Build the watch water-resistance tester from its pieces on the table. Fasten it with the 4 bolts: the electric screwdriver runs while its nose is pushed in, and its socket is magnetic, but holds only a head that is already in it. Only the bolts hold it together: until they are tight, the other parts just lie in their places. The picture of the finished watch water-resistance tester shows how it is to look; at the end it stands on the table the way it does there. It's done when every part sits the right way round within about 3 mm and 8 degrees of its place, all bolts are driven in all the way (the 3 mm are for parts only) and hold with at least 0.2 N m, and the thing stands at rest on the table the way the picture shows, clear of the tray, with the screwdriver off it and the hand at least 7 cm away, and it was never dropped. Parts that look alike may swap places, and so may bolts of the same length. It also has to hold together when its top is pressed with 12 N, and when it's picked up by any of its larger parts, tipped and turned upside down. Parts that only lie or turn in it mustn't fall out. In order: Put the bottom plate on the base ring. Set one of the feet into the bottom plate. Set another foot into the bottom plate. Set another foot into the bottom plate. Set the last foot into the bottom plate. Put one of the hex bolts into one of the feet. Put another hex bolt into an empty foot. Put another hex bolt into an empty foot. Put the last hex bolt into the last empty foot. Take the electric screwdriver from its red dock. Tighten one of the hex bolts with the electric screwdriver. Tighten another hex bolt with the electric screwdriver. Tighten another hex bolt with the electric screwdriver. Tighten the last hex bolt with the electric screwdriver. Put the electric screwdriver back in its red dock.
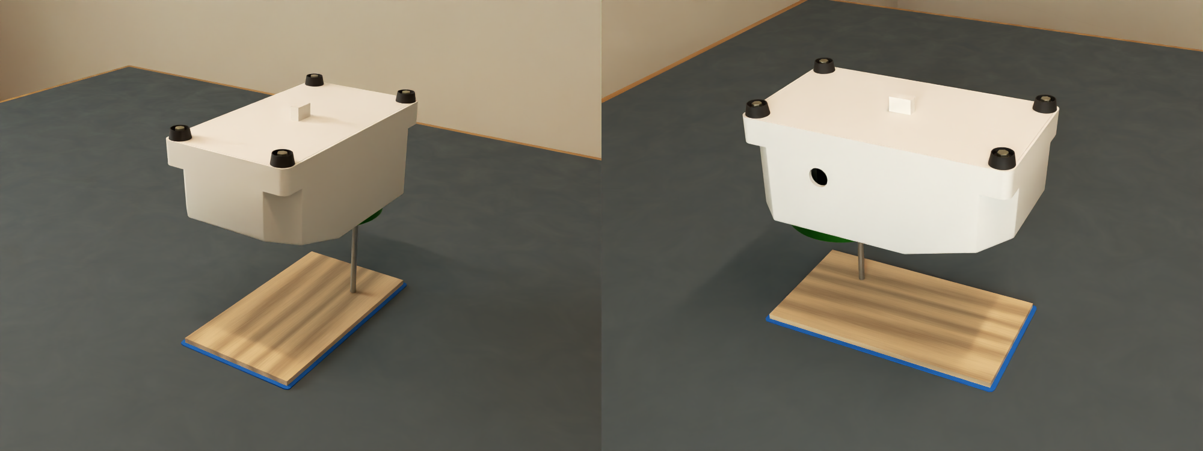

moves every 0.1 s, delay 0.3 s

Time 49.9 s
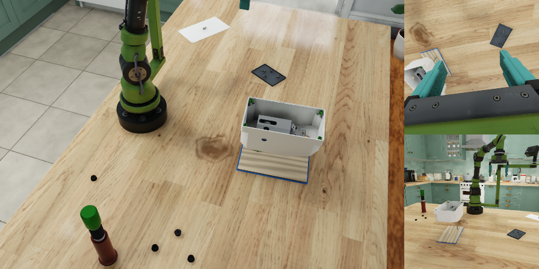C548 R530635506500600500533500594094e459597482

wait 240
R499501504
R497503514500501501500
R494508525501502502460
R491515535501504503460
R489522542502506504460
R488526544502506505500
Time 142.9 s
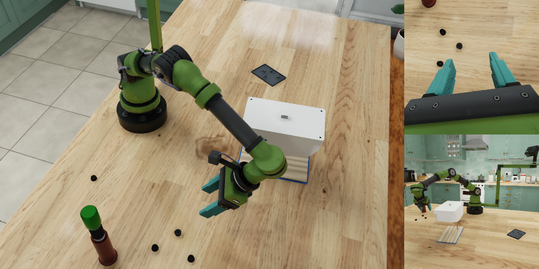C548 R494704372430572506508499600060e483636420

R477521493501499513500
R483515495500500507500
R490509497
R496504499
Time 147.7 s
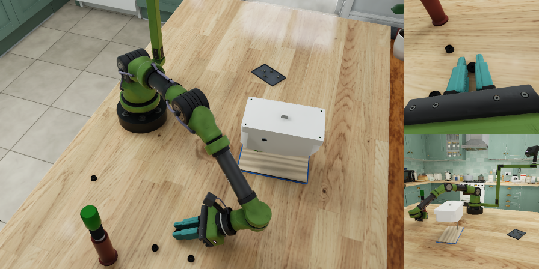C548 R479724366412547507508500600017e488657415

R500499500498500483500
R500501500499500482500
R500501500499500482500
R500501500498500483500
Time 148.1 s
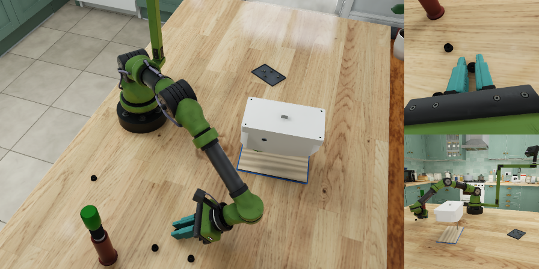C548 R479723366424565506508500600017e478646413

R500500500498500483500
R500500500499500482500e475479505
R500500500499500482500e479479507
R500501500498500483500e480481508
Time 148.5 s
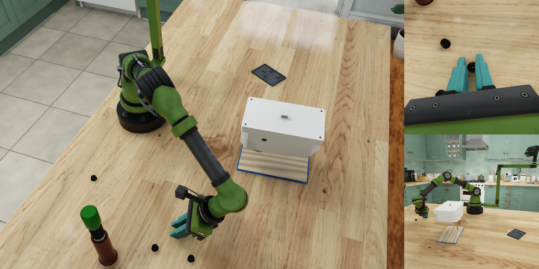C548 R478724366443582504508500600017e466636412

R500501500498500483500e480482508
R500501500499500482500e484483510
R500501500499500482500e489483512
R500501500498500483500e494484512
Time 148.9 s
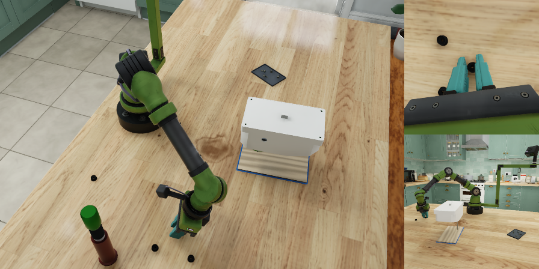C548 R478724366466594503507500600017e457627415

R500500500498500483500
R501500500499500482500
R500501500499500482500
R501501500498500482500
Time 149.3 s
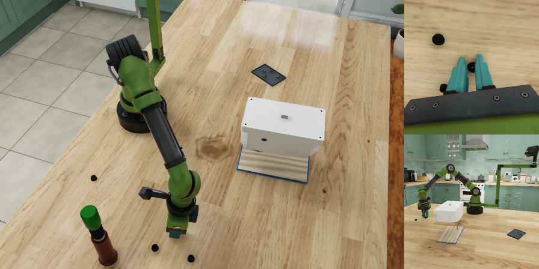C548 R478725366492600501507500600017e453621420

R502501500498500483500
R502502500499500486500
R501503499499500490514
R500502500500501495513
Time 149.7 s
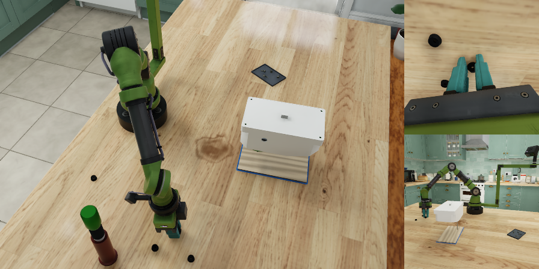C548 R479725366518598499507499600017e451618423

R500501500
R500501500500500500500
hold
hold
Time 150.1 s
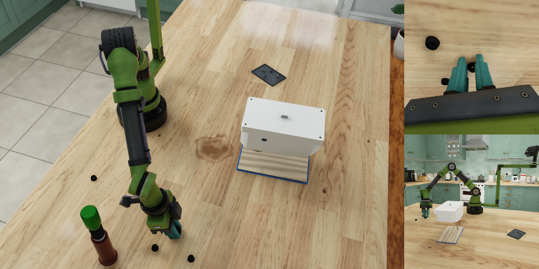C548 R479726366527596499508499600017e451618423

hold
hold
R501500500500500502500e508500501
R500499500501500507500
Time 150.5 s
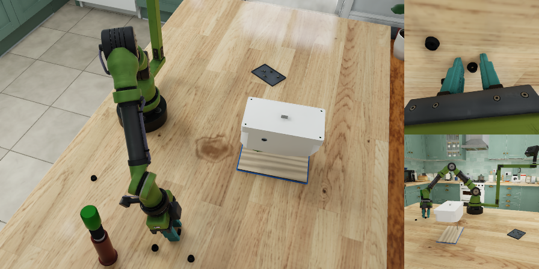C548 R479726366527596499507499600030e451618423

R500498500501500512500
R500498500502500516500
R500499500502500518500
R499499500502500518500
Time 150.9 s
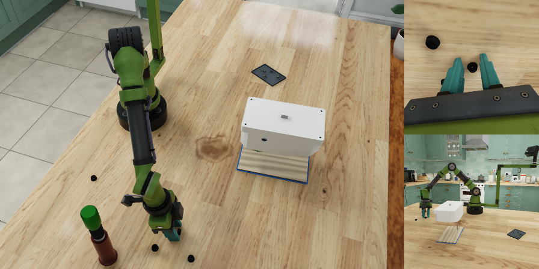C548 R479725366518598499507499600030e457618424

R499499500501500518500e533510504
R500499500501500518500
R501500500502500519500
R500499500502500519500
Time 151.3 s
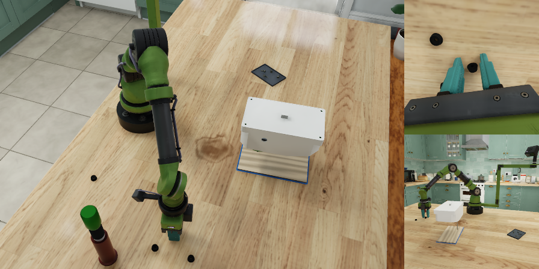C548 R478725366491600501508499600030e470621426

R500499500502500518500
R499499500501500518500
R499499500501500518500
R500499500502500518500
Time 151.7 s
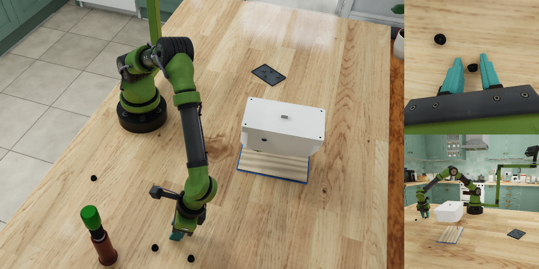C548 R479724366464593504508499600030e482628426

R500500500502500519500
R500500500502500519500
R500499500502499518500
R500499500502500518500
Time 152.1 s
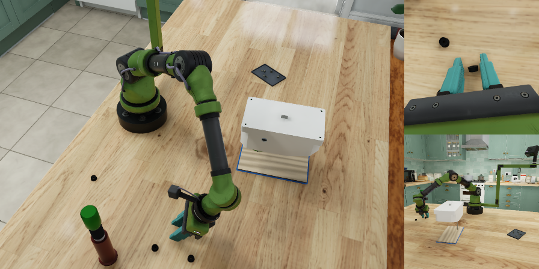C548 R478724366440580505508500600030e492638426

R500499500501500517500
R501501500501500515500
R501501500501500511500
hold
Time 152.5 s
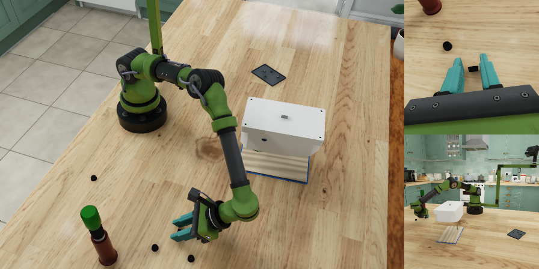C548 R479724366421561506508500600030e499652426

hold
R500500500500500500500
hold
hold
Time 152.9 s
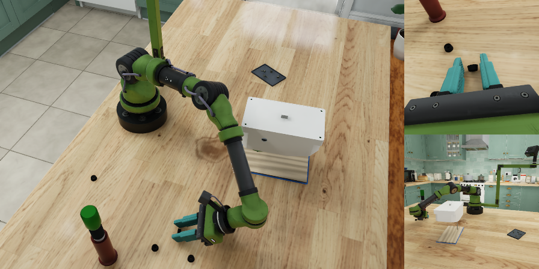C548 R479724366415553507508500600030e501658426

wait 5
R499500500500500500483
R499500501
R499499501500500497500
R500498500499500491500
R500498500499500486500
R500500501498500483500
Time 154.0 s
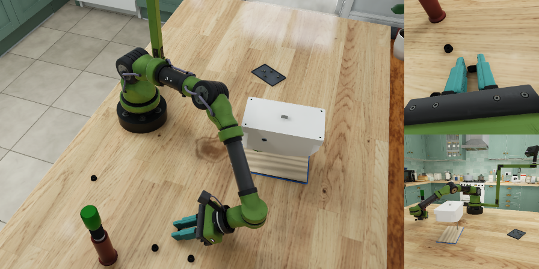C548 R479724366416554507508500600018e501656426

R499501500498500482494
R500501500498500481500
R500501500498500481500
R500501500499500481500
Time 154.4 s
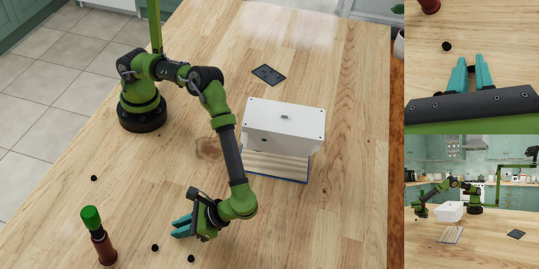C548 R478724366431572505508500600017e495643427

R499501500499500481500
R500501500498500481500
R501502500498500481500
R501502500498500481500
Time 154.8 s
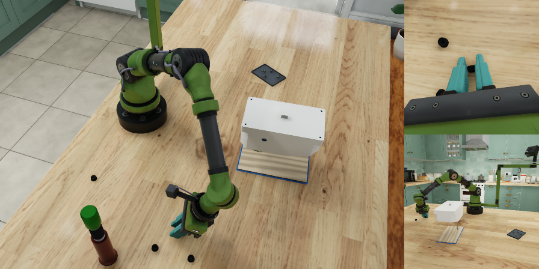C548 R478724366455589504508499600017e486631427

R500501500498500481500
R500501500499500481500
R500502500499500483500
R500503499499500486500
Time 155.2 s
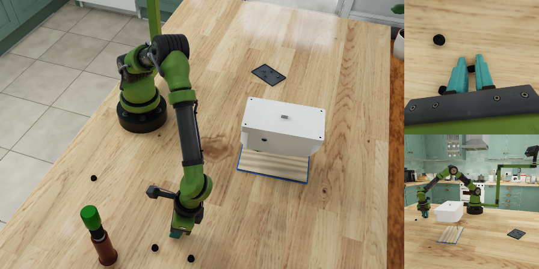C548 R478725366481598502508500600017e474622426

R500502500499500491514
R500501500499500496513
hold
R500500500
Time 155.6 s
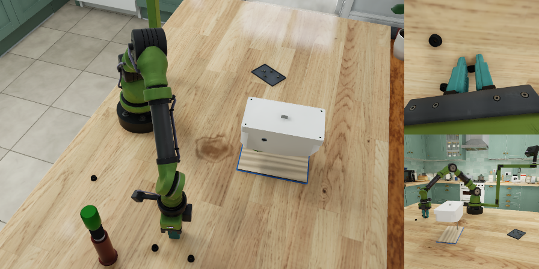C548 R478726366502600500508499600017e465619425

hold
hold
hold
hold
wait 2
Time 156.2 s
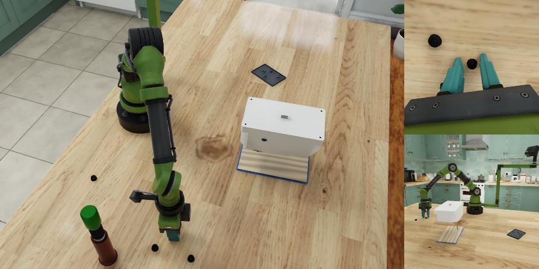C548 R478726366503600500507500600030e464619425

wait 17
R502501500
R505501499501500502500
R506502499
R504502500500500502500
hold
R501501500
R500501499500500500483
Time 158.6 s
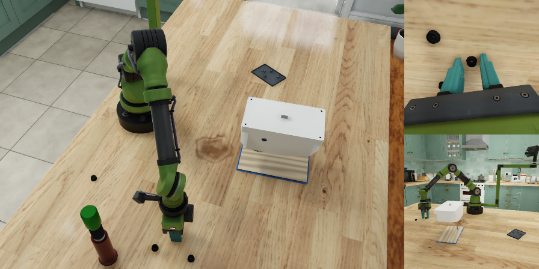C548 R480727366501600501507499600030e466620424

R500500500
R500500500
hold
hold
hold
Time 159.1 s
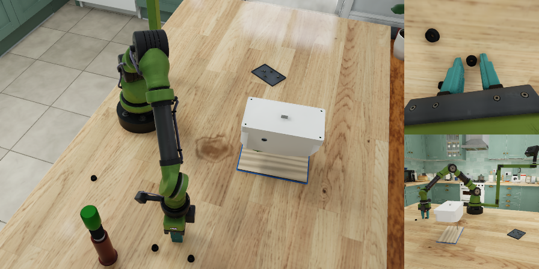C548 R480727366500600501508499600029e467620424

hold
R500500500500500500494
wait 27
R500498500
R500494500
R500490500
R500488500
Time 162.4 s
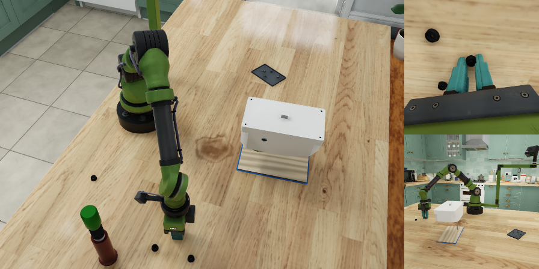C548 R480727366500600501508499600017e467620424

R502482503500499500500
R507472508500497500500
R512464514500495500500
R517460521501494501500
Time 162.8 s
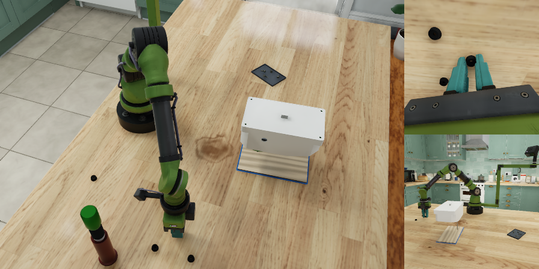C548 R480722366500600500507500600017e466617427

R522461525501494501500
R524464526500493500500
R524466527500493500500
R525466528501493500500
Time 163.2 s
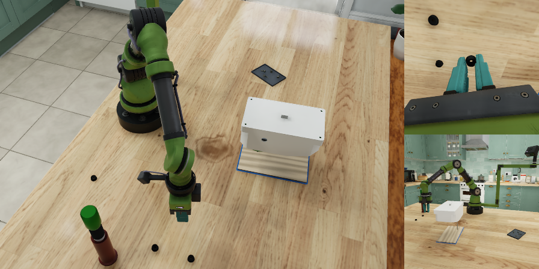C548 R486706373499600500500500600017e465609438

R525467529501493500500
R524468529500492500500
R524469530500492500500
R525470531501493500500
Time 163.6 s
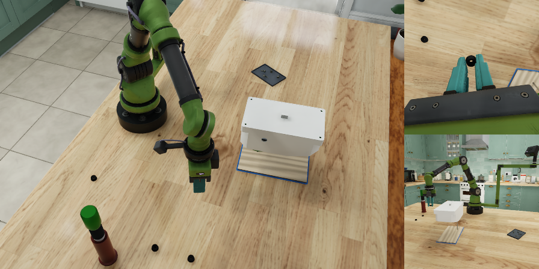C548 R497691385499600500489500599017e463603450

R527472531501493500500
R528474531500493500500
R529477532500493500500
R529482533501493500500
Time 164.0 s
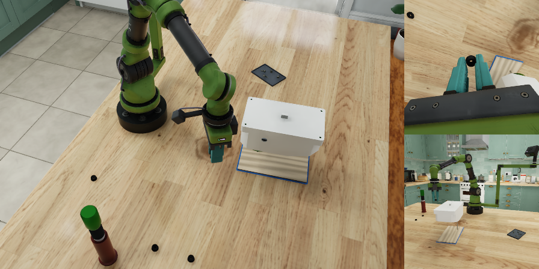C548 R507678398499600500478499598017e461599458

R527489531501494500500
R524498526500496500500
R520503521500497500500
R514506515
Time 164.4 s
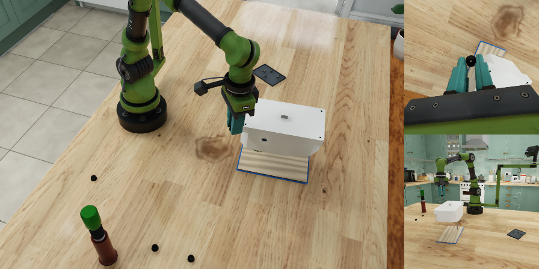C548 R519669412499600500468499595017e461599463

R508505509
hold
R500500500500500499500
hold
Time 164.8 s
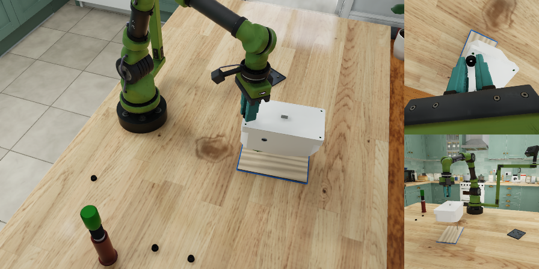C548 R527670421499600500465499594017e463599463

hold
hold
hold
hold
